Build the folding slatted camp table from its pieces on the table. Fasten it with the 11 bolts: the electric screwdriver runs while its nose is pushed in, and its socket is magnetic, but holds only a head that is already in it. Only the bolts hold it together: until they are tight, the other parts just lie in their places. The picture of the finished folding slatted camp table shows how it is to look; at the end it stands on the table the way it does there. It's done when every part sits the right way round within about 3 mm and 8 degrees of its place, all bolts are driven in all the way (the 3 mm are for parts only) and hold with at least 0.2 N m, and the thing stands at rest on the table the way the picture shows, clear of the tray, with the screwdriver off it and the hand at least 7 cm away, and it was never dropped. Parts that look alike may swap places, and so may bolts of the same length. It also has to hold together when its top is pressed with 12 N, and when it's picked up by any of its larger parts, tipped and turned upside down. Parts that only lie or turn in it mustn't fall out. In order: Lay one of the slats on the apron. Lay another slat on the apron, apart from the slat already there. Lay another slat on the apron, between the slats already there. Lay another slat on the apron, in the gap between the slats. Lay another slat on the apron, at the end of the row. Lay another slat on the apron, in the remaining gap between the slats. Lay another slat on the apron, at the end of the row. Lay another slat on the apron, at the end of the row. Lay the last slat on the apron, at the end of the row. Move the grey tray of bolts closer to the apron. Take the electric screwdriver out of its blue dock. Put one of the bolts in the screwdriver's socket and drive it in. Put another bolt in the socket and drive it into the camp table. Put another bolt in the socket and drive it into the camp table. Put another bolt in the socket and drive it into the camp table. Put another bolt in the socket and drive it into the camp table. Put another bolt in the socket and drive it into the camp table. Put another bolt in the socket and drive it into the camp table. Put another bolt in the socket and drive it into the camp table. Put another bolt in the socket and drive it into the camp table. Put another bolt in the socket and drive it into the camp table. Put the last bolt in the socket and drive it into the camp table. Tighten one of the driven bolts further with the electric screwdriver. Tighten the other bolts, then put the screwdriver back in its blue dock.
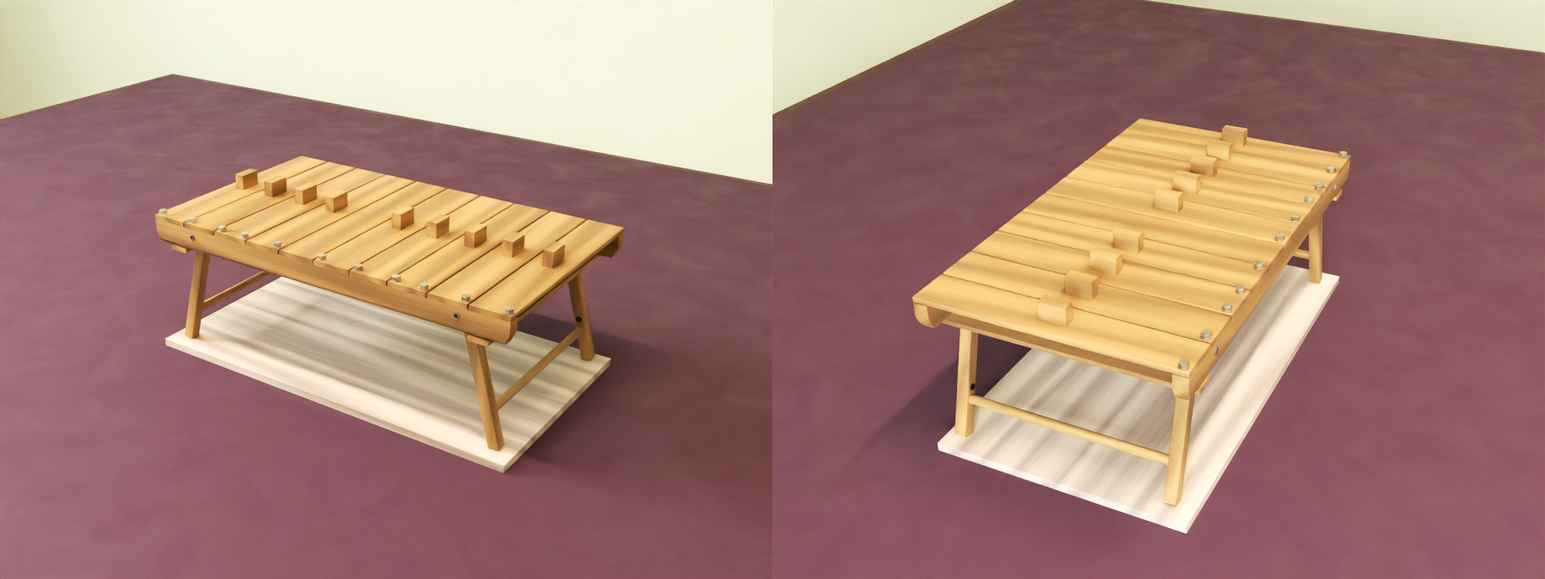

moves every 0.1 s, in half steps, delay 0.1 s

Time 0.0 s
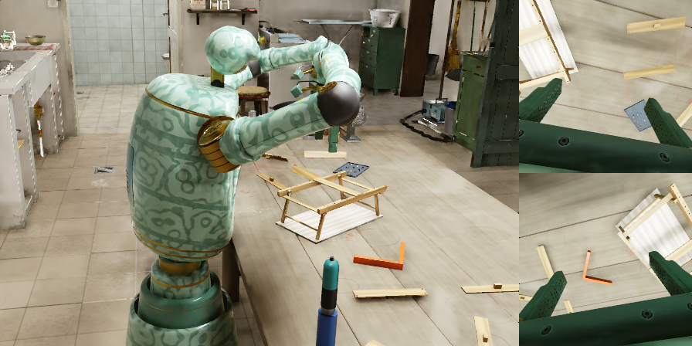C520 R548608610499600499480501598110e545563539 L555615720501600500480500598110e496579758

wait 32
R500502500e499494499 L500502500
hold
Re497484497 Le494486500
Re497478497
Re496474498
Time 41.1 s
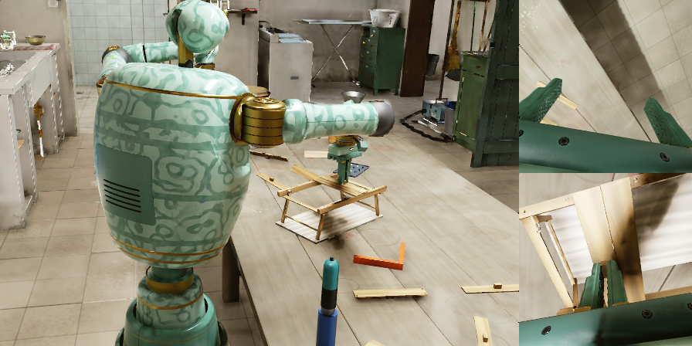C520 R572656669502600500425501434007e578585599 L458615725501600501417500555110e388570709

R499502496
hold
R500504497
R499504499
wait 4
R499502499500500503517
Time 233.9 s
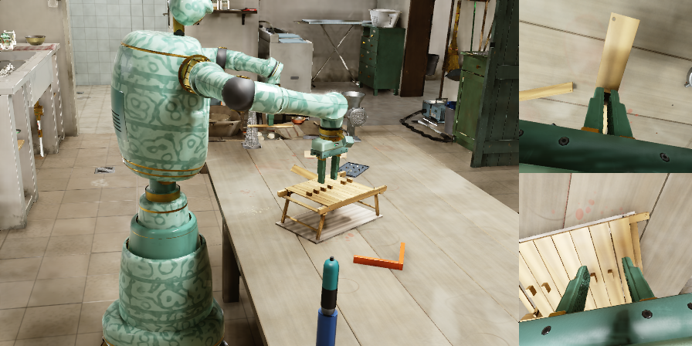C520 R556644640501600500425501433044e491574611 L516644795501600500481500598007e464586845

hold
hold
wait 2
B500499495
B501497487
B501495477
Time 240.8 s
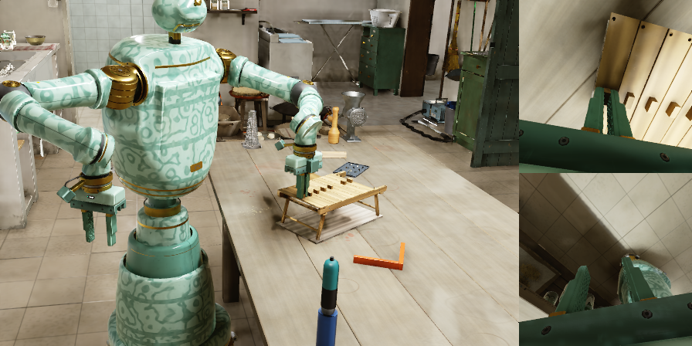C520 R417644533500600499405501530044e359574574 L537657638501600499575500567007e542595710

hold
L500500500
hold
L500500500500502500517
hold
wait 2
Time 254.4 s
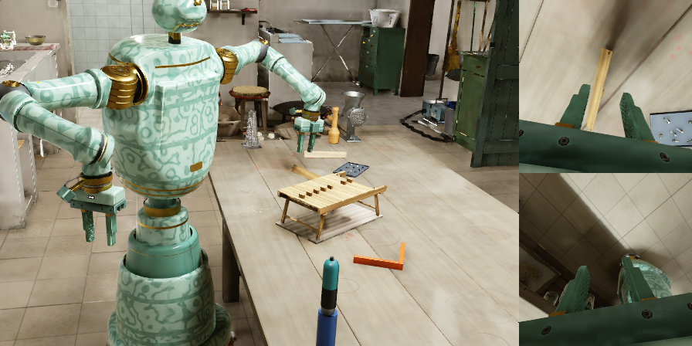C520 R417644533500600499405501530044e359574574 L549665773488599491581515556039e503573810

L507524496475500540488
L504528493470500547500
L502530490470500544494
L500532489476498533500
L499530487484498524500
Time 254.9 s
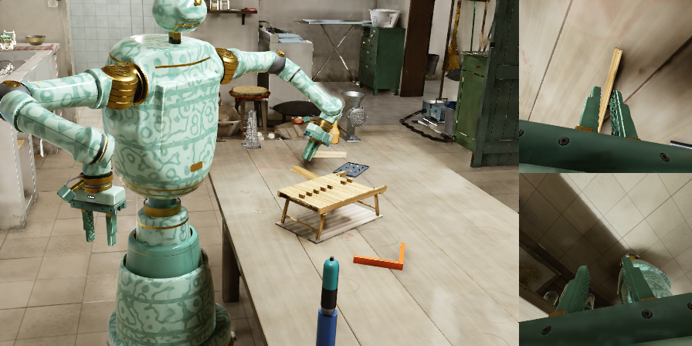C520 R417644533500600499405501530044e359574574 L550672771454582468568557547015e518582800

L493532487490500518500e525546468
L489538488494500511500
L488536490
L492520491500500500503
L493508496500500500500
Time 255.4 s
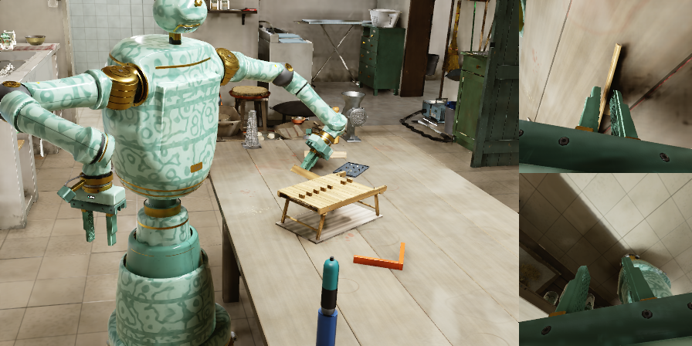C520 R417644533500600499405501530044e359575574 L548681768445574461560568542015e525592792

L496502498499500499496
hold
hold
hold
L500500500
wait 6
L500500500500500500487
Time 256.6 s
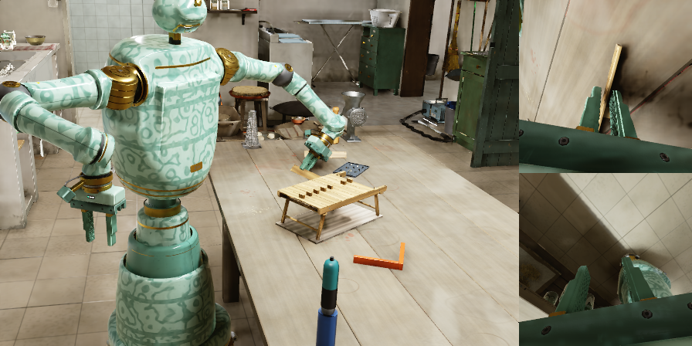C520 R417644533500600499405501530044e359575574 L548682767445574461561567542014e525593792

hold
hold
L499498501
hold
hold
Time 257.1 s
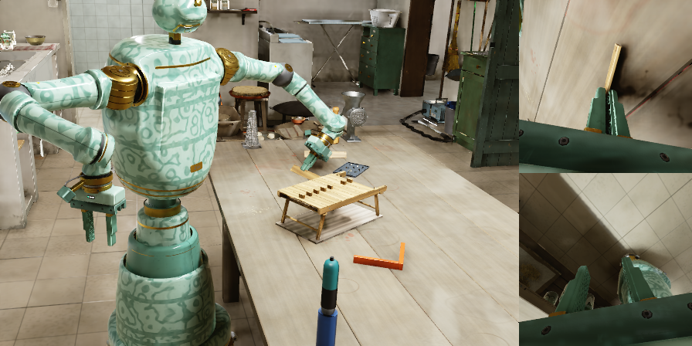C520 R417644533500600499405501530044e359575574 L548682767445574461561567542003e525593792

hold
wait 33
L500496500
L499490499
L499480499503500497500
L503468500509500489500
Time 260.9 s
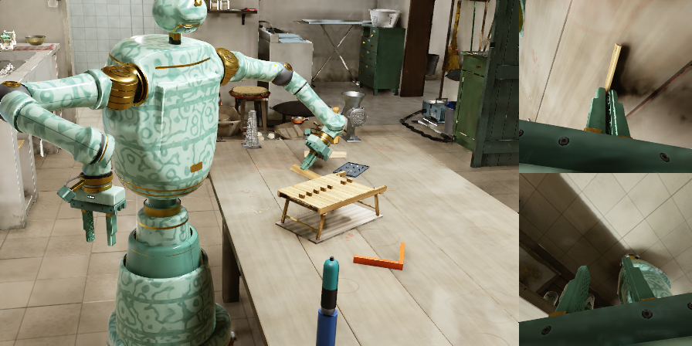C520 R417644533500600499405501530044e359575574 L547680767445574461561567542003e525592793

L507462502516500476500
L511466503525500463500
L518476505533500450500
L521484505536500442500
L522490506539500439500
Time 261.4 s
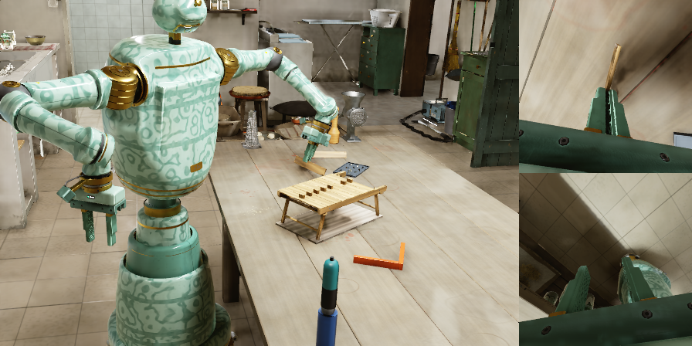C520 R417644533500600499405501530044e359575574 L551673768472594481577533554003e516580803

L524496505540500438500
L525500504540502438500
L527504505540502438500
L525510506540500438500
L524518505540500438500
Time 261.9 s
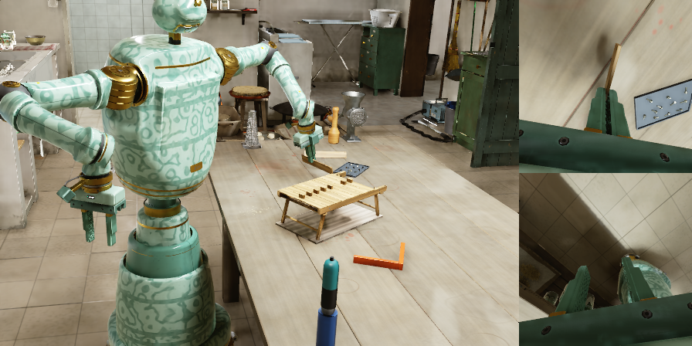C520 R417644533500600499405501530044e359575574 L558673770532592521576461553003e512576805

L524522502537500443500
L520528503530500456500
L513530505522500468500
L504528502513502482500
L500522500
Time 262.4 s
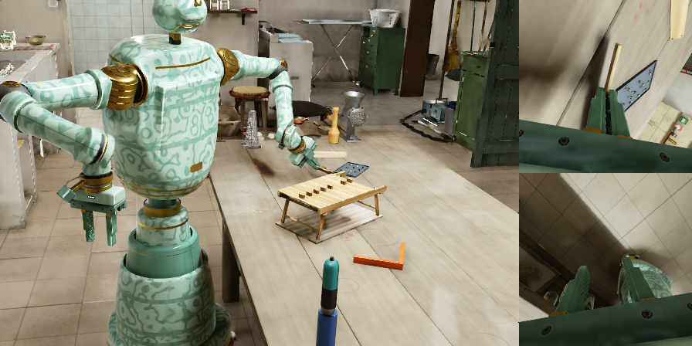C520 R417644533500600499405501530044e359575574 L563680770561569540556427540003e520589798

L499514501501500499500
hold
hold
L500500503
hold
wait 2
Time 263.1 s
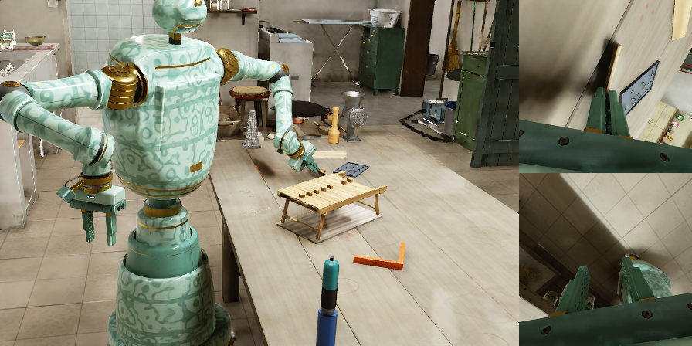C520 R417644533500600499405501530044e359575574 L563682771562567541555426539003e521592796

hold
L500500500501500499500
L500500500501500499514
L499498501500500500504
L499498501
hold
L500500500500500500506
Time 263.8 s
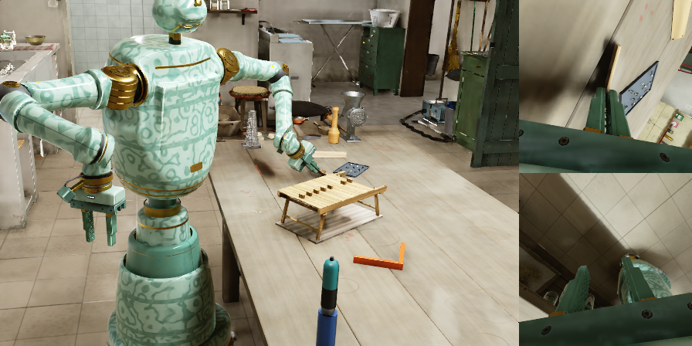C520 R417644533500600499405501530044e359575574 L563682771562567541555426539004e521592796

hold
L499500499
L496498496
L492498494
L488500493
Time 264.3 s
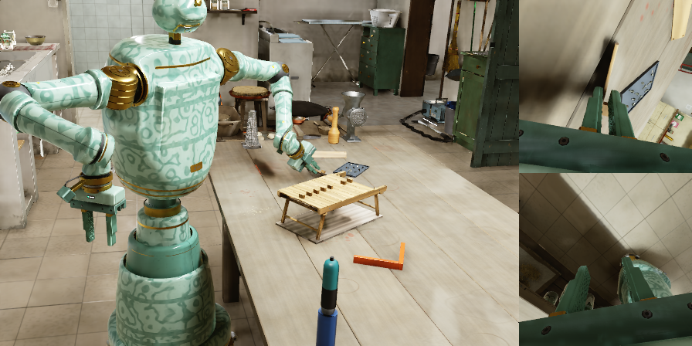C520 R417644533500600499405501530044e359575574 L562682770562567541555426538010e521592796

L483500491500500500503
L483490491496500507500
L485478492490500515509
L489466500482500528500
L493462507476500542511
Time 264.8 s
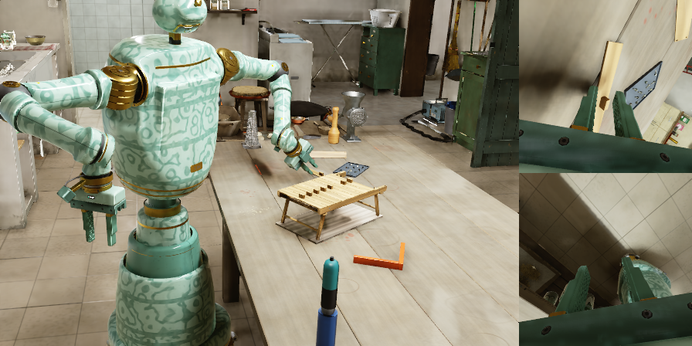C520 R417644533500600499405501530044e359575574 L559680768559571538558430541022e520590798

L501460513469500551500
L508458514463500557508
L512462516463500554500
L514468515466500548503
L511476509473500536500
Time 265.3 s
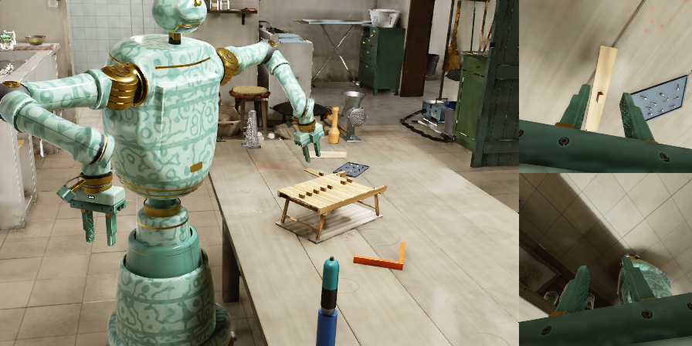C520 R417644533500600499405501530044e359575574 L558670771520597514580476555041e510573806

L507484504482500522500
L503492503491500511500
L501496501
hold
hold
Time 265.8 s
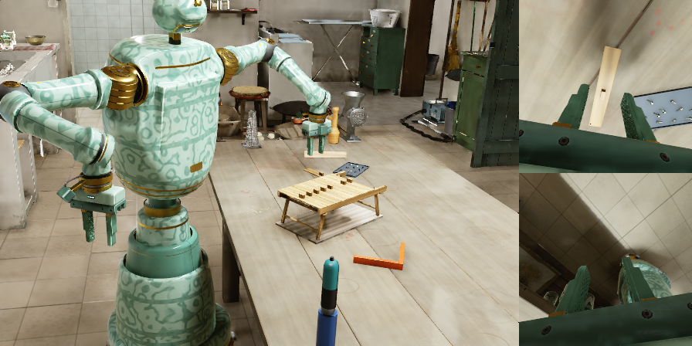C520 R417644533500600499405501530044e359575574 L560666772501600499582499557044e509572806

hold
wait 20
L500500500499500501497
L503504497
L506510492500498500492
L512522483
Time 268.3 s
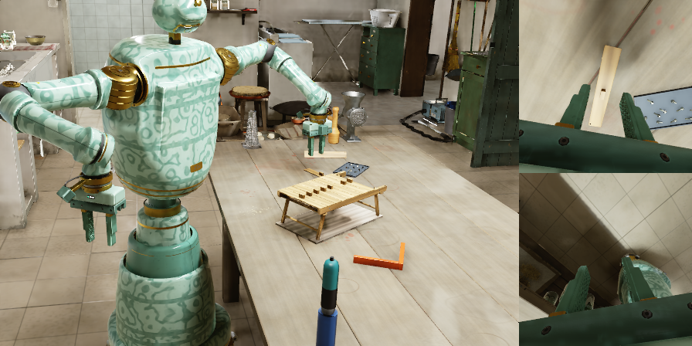C520 R417644533500600499405501530044e359575574 L560667772501600499582500557033e510572806

L519534477500500500494
L521548475500500500500
L521556478500498500500
L515554484
L507546490
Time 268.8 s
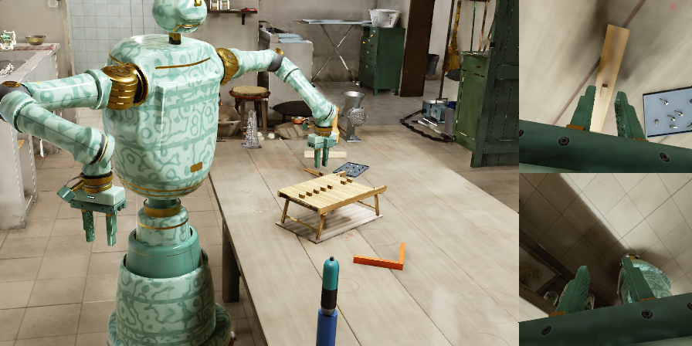C520 R417644533500600499405501530044e359575574 L565679766500600499582500558027e517580801

L503532494
L500520497
hold
L500502500
hold
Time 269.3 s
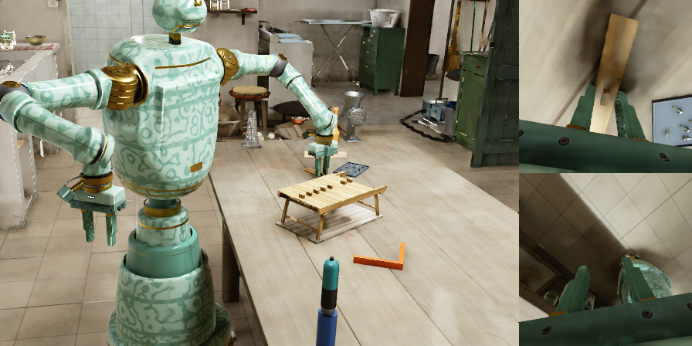C520 R417644533500600499405501530044e359575574 L566685765501600499582500558027e520585799

hold
hold
hold
hold
L500500500500500500473
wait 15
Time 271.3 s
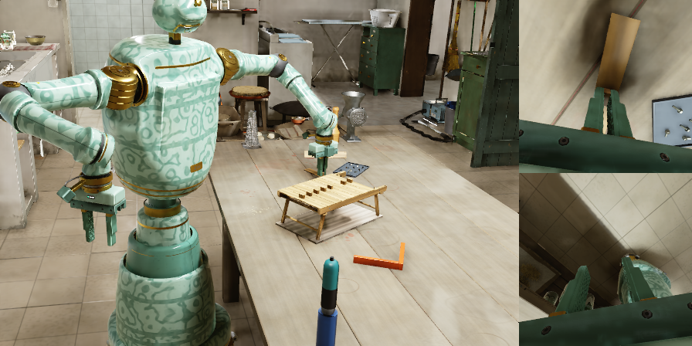C520 R417644533500600499405501530044e359575574 L566685765501600499582500558007e520585799

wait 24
L500498500
L501490499
L503476494500502500500
L503456486500514500500
L505438473500528500500
L510430461500544500500
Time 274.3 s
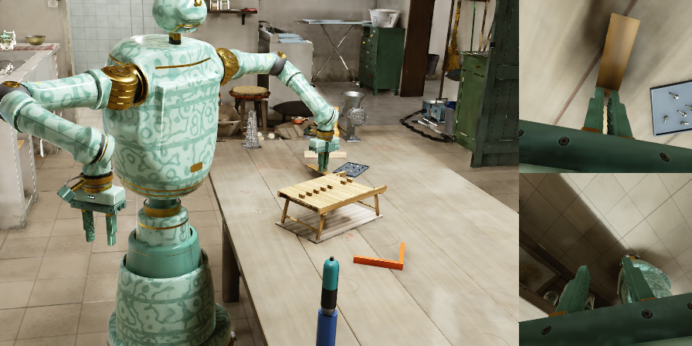C520 R417644533500600499405501530044e359575574 L567678763501600499586500552007e520583799

L511434454500560500500
L512442448500570500500
L509454445500574500500
L510460441500576500500
L513460438500574500500
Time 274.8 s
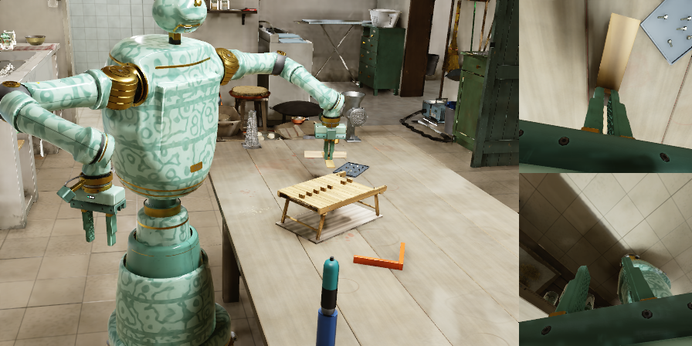C520 R417644533500600499405501530044e359575574 L570663750501600499600499495007e521583798

L515464437500574500500e532512467
L515468437500574500500
L516470435500574500500
L515474431500572500500
L516478430500574500500
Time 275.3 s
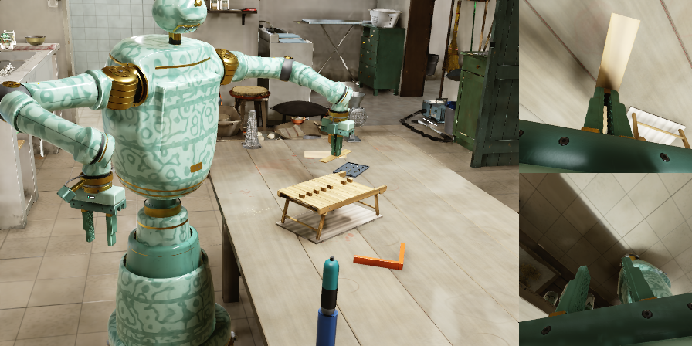C520 R417644533500600499405501530044e359575574 L575654733499600499573500432007e529586790

L519480430500574500500
L521484431500572500500
L522484430499572499500
L522486427499574499500
L518486423499574499500
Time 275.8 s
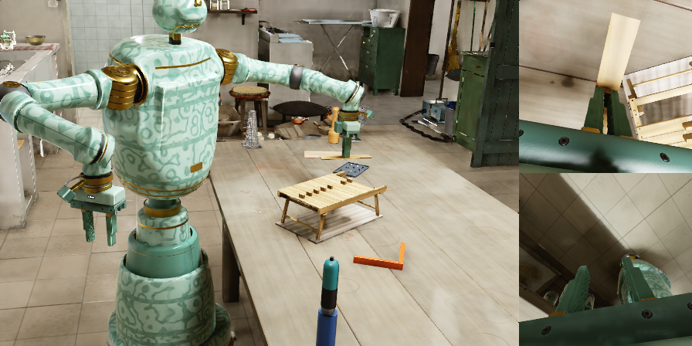C520 R417644533500600499405500530044e359575574 L581649713499600500512500401007e539591774

L517486416499572499500
L520484410499574499500
L521486409500572500500
L523488407499568499500
L520494407500556497500
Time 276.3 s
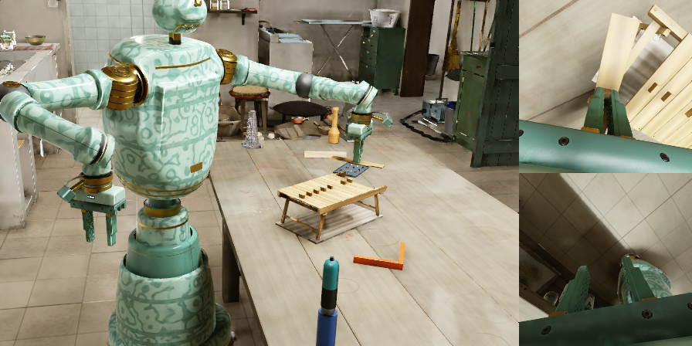C520 R417644533500600499405500530044e359575574 L587646690498600501447499415007e546595752

L518494411500542497500
L514496430499526499500
L511496454
L508498476499502499500
hold
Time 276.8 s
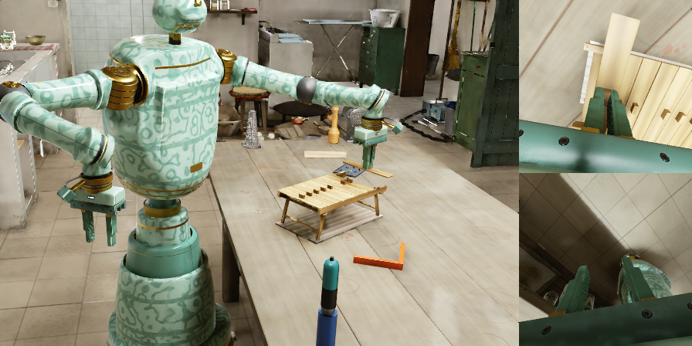C520 R417644533500600499405500530044e359575574 L591645671499600501425500433007e547595729

hold
hold
hold
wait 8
L496502504
L488508511
